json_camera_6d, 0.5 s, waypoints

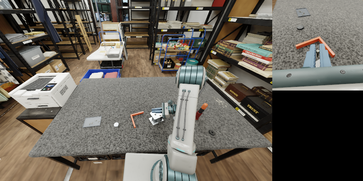R 139 165 737, -91 15 40, 17 -72 67, 8. Base. Camera 764, 0 -75 -66
{"arm": {"position": [0.139, 0.165, 0.737], "rotation": [-0.385, -0.675, -0.630, 0.175, -0.723, 0.668], "gripper": 0.008}, "base": [0.000, 0.000, 0.000]}

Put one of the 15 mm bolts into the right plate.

{"arm": {"position": [0.226, 0.169, 0.729], "rotation": [-0.220, -0.713, -0.666, 0.415, -0.686, 0.598], "gripper": 0.000}, "base": [0.000, 0.000, 0.000]}
